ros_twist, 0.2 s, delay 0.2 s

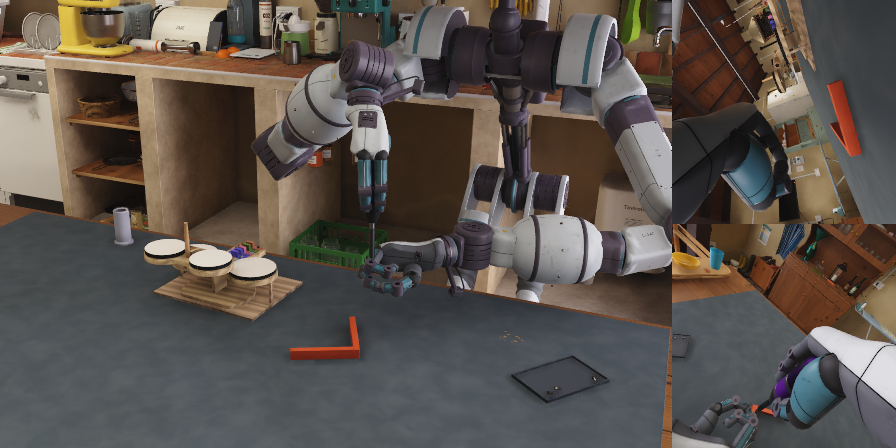R 764 -62 1062, -1 1 -100, 94 34 0, 25, tips 22 36 153, 34 81 154, 9 82 154. L 776 -43 888, 99 0 -13, -3 98 -20, 0, tips 24 -51 133, 28 -64 135, 9 -54 85. Base. Camera 2017 472 1547, -84 -41 -37, -44 90 0

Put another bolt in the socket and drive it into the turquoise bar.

right_twist: {linear: {x: -0.076, y: -0.179, z: -0.006}, angular: {x: 0.00, y: 0.00, z: 0.00}}
right_gripper: {position: 0.010}
right_thumb: {thumb_x: 0.000, thumb_y: 0.000, thumb_z: 0.000}
right_index: {index_x: 0.000, index_y: 0.000, index_z: 0.000}
right_middle: {middle_x: 0.000, middle_y: 0.000, middle_z: 0.000}
left_twist: {linear: {x: 0.001, y: 0.006, z: -0.002}, angular: {x: 0.00, y: 0.00, z: 0.00}}
left_gripper: {position: 0.000}
left_thumb: {thumb_x: -0.002, thumb_y: 0.032, thumb_z: 0.005}
left_index: {index_x: -0.005, index_y: -0.034, index_z: 0.005}
left_middle: {middle_x: 0.000, middle_y: 0.000, middle_z: 0.017}
cmd_vel: {linear: {x: 0.000, y: 0.000}, angular: {z: 0.00}}
